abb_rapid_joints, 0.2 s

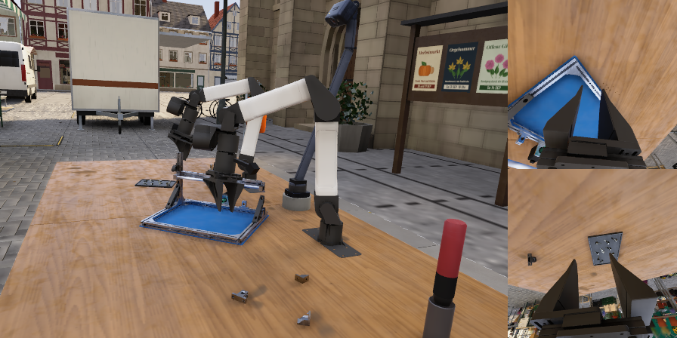R joints -23 -10 115 56 89 -3, 306 -403 116, 32 -11 -94, 33 94 0, 56. L joints 30 5 107 64 101 -57, 340 218 96, 15 13 -98, 99 6 16, 32. Camera 655 1112 408, -39 -90 -21, -92 39 5
T_ROB_R: MoveAbsJ [-23.0,-10.3,115.0,55.5,88.5,-3.5], vmax, fine, tool0;
T_ROB_R: g_MoveTo 56.2;
T_ROB_L: MoveAbsJ [29.8,4.9,107.3,63.9,100.7,-56.7], vmax, fine, tool0;
T_ROB_L: g_MoveTo 32.0;

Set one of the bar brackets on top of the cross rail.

T_ROB_L: MoveAbsJ [23.8,4.6,110.7,63.3,101.8,-55.3], vmax, fine, tool0;
T_ROB_L: g_MoveTo 40.0;
